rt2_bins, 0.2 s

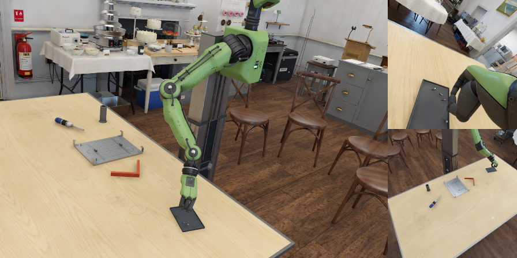R 258 -576 817, -4 -11 -99, 68 -73 5, 0, tips 18 39 106, 19 52 107, 7 44 65, -10 42 58. Base. Camera 887 -1493 1657, -53 74 -40, 76 63 15

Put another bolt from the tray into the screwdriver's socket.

0 128 128 128 128 128 128 255 128 128 128 128 128 128 128 128 128 128 128 128 128 128 128
